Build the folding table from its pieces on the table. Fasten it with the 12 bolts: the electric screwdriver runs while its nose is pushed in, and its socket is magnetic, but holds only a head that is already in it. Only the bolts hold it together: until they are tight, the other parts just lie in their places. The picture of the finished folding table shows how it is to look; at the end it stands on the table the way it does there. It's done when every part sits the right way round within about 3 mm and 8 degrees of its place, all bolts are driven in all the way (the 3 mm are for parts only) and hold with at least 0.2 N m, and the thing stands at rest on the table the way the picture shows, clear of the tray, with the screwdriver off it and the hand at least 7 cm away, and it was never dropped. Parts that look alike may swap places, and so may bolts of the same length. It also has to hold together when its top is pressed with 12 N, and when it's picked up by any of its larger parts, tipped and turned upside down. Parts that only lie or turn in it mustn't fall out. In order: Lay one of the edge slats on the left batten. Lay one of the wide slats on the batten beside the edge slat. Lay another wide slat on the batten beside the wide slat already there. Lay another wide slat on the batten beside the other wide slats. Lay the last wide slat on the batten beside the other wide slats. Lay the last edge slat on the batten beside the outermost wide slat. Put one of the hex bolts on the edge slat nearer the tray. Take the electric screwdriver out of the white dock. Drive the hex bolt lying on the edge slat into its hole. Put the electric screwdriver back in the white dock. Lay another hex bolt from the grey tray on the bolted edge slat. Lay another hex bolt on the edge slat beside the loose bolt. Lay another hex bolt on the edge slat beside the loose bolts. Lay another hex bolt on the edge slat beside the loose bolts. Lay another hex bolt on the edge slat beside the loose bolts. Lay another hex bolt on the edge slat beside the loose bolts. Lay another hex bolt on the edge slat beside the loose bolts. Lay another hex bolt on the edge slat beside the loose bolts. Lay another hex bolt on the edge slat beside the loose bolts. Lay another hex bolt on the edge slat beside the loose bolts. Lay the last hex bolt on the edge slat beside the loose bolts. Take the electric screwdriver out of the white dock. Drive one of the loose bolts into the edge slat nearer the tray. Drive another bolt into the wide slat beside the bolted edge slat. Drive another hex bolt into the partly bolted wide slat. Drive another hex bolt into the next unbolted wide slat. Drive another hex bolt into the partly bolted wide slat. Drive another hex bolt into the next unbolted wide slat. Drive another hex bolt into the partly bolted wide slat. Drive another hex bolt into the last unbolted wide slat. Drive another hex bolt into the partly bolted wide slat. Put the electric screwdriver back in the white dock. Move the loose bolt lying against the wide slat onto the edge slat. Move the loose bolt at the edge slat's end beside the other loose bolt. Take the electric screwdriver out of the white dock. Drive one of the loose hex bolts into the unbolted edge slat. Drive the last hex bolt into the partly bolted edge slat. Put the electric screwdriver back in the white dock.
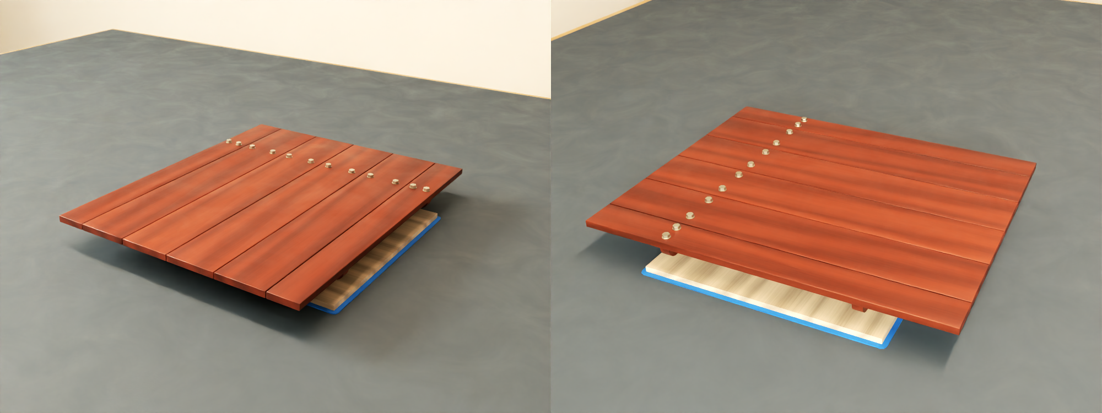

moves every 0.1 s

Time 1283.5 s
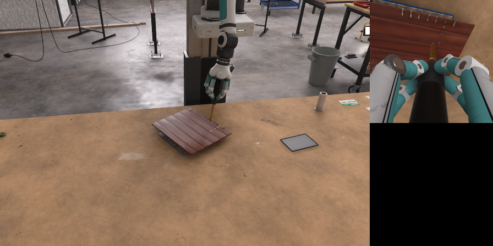C534 R534666547483597482489480403027t500479647i520493647m513517646r487518647l479494646e542522616

R494497493496540489500t497525484
R494497492497541490500t497525484i473508483
R494497492498541491500t497525484
R495496492498541491500t497525484
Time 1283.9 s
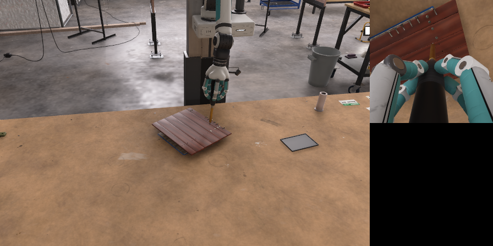C534 R532666544489599487433483428027t500479647i520493647m513517646r487518647l479494646e539524615

R494496493498541491500t497525484
R494496493499541492500t497525484
R494496493500541492500t497525484l535513473
R494497493501542493500t497525484
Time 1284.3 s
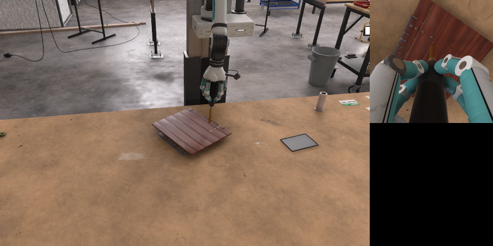C534 R530665540494599491402493481027t500479647i520493647m513517646r487518647l479493646e536526613

R494497493501542493500t497525484
R495497493501542494500t497525484
R495496493502542495500t497525484
R495497493503542495500t497525484
